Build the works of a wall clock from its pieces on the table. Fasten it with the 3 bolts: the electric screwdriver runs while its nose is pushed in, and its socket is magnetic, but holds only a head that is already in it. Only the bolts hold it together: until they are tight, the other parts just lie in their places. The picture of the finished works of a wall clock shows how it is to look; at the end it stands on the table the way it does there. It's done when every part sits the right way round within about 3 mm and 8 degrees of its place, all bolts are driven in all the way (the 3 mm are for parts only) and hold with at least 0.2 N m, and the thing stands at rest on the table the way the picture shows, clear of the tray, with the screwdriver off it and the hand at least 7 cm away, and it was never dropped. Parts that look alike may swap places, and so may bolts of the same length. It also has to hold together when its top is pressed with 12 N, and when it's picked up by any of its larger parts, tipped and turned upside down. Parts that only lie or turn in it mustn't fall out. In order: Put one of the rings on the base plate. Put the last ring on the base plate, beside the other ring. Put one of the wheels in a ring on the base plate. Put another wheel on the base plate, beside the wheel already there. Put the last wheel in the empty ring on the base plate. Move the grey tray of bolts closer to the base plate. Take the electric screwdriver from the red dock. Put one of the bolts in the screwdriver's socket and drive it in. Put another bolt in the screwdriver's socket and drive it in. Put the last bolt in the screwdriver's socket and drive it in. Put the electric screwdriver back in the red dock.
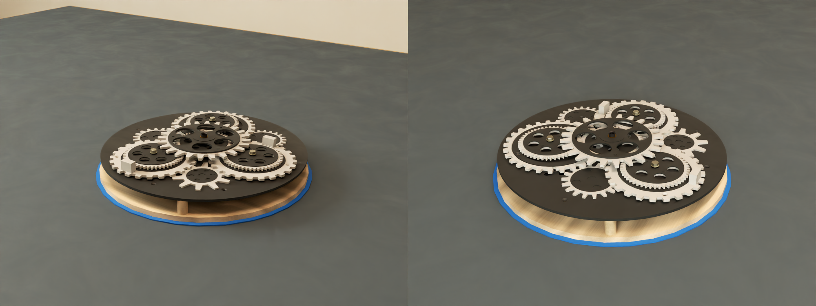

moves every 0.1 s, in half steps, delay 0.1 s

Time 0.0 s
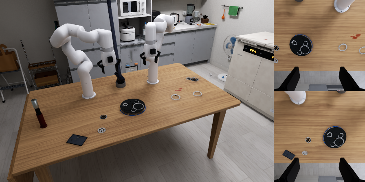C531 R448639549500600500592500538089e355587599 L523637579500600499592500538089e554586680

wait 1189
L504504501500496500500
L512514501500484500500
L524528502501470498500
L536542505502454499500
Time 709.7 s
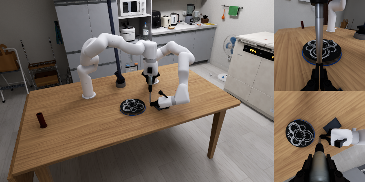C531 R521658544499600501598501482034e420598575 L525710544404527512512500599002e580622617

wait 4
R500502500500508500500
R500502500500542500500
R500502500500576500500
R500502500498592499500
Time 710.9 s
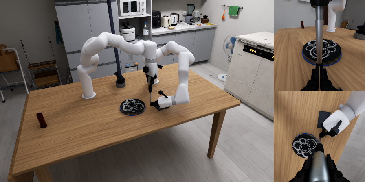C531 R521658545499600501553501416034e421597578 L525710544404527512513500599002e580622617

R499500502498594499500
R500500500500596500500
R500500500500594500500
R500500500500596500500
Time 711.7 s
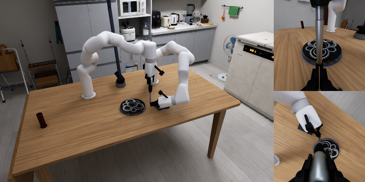C531 R521658545500600501442501418034e421596581 L525710544404527512513500599002e580622617

R500500500500500500500
hold
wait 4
L500498500499502502500
hold
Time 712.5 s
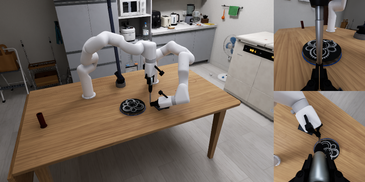C531 R521658545500600501442501419034e421596581 L525710544404527512512500599002e580622617

hold
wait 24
L500500500500500500514
R498500499 L500500500500500500510
hold
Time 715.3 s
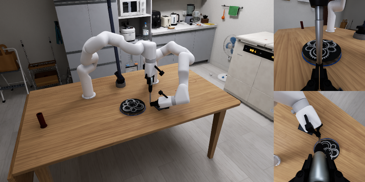C531 R521658545500600501442501419034e421596581 L525710544404526513513500599002e580623616

hold
hold
hold
hold
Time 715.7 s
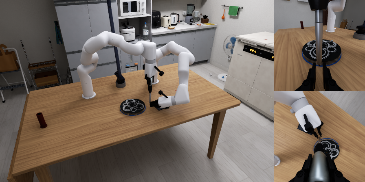C531 R521659545500600501442501419034e421596581 L525710544404526513513500599016e580622616

R500494500
R500492500
R500482500
R496474499 L502500499
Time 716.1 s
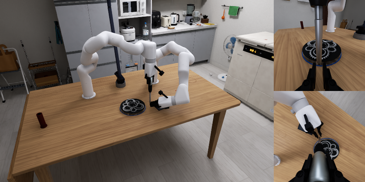C531 R521658545500600501442501419034e421596581 L525710544404526513513500599016e580623616

R485474502 L517494498
R470486504 L534486497500500500514
R450500508 L556478490
R436508508 L565470488500500500500
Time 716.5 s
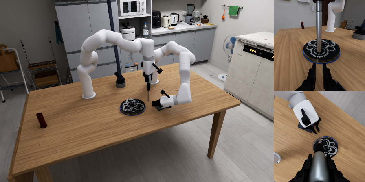C531 R517654546500600501442501419034e418594583 L530708544404526513513500599016e580623617

R429514510 L565464490
R435516512 L553464493
R444522510 L535468495
R459524506 L526478496
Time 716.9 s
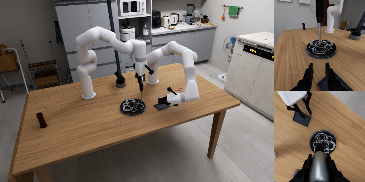C531 R503658548501600501442501419034e406587588 L542700542404527512513500599030e583623619

R477524502 L513490499
R491518504
R498508501
hold
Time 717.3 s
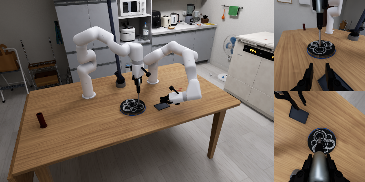C531 R498663549500600501442501419034e402585591 L544698541404526513513500599030e583623619

R502498499
hold
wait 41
R500502500
R500504500
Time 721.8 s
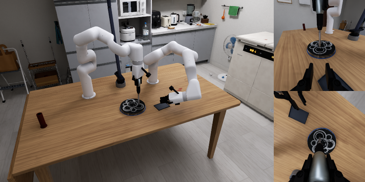C531 R498663549500600501442501419034e402585591 L544699541404526513513500599030e583623619

R500508500
R502506501
hold
R500500500
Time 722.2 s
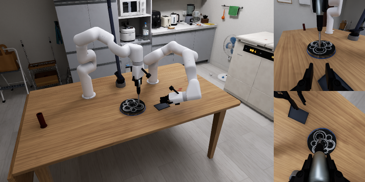C531 R499664548500600501442501419034e402586590 L544699541404526513513500599030e583623619

hold
hold
R500498500
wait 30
R500500500
R500502500
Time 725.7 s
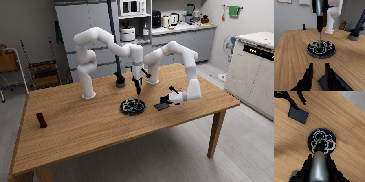C531 R499665549500600501442501419034e402586590 L544698541404526513513500599030e583623619

R500504500
R500506500
R500506500
R500506500
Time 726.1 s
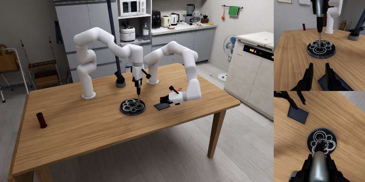C531 R499666549500600501442501419034e402586590 L544699541404526513513500599030e583623619

R500504500
R500504500
R500504500
R500504500
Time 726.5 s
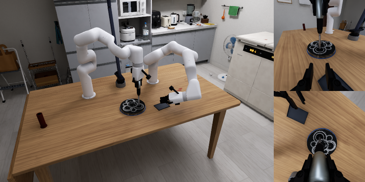C531 R499667548500600501442501419034e402586590 L544698541404526513513500599030e583623619

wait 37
R499506502
R499510502
R500512500
R500512500
R500512500
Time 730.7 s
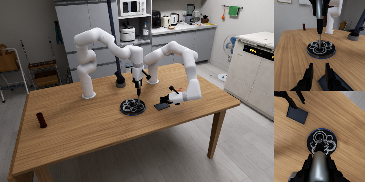C531 R499668549500600501442501419034e403586590 L544698541404526513513500599030e583623619

R498512501
R498514501
hold
R500514500
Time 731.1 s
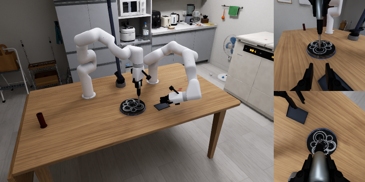C531 R499668548500600501442501419034e403586590 L544698541404526513513500599030e583623619

hold
R498514501
R498514501
hold
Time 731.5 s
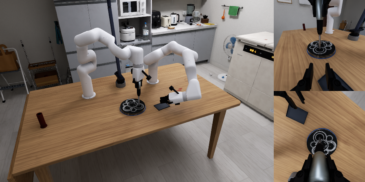C531 R499668548500600501442501419034e403586590 L544698541404526513513500599030e583623619

R498516499
R498516501
hold
hold
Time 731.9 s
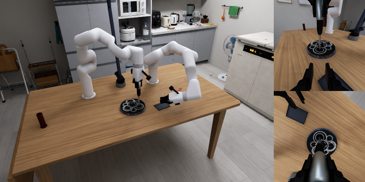C531 R499669548500600501442501419034e403586590 L544698541404526513513500599030e583623619

hold
hold
R498516501
hold
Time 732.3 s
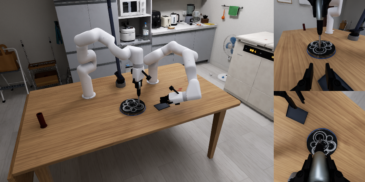C531 R499669548500600501442501419034e403586590 L544698541404526513513500599030e583623619

hold
hold
R498516499
hold
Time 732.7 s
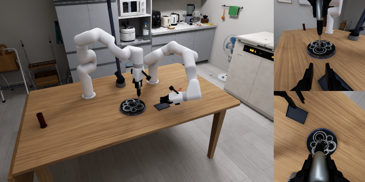C531 R499669549500600501442501419034e403586590 L544698541404526513513500599030e583623619

hold
R498516501
hold
hold
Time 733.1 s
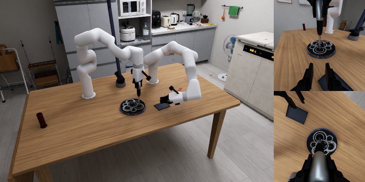C531 R499669548500600501442501419034e403586590 L544698541404526513513500599030e583623619

hold
hold
hold
R498516501
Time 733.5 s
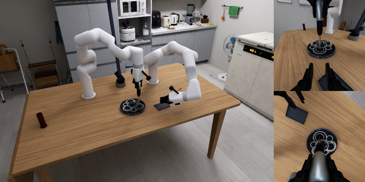C531 R499669548500600501442501419034e403586590 L544698541404526513513500599030e583623619

hold
hold
hold
hold
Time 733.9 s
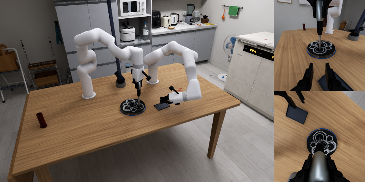C531 R499669549500600501442501418034e403586590 L544698541404526513513500599030e583623619

R498516499
hold
hold
hold
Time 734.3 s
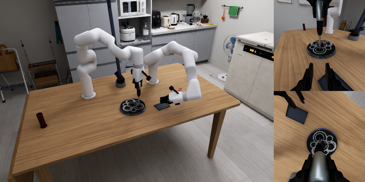C531 R499669548500600501442501419034e403586590 L544698541404526513513500599030e583623619

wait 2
Re496500493
R498512501
R498490499
R498472499
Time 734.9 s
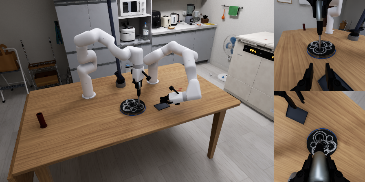C531 R499669548500600501442501419034e403586589 L544698541404526513513500599030e583623619

R498476499
hold
R502494501
hold
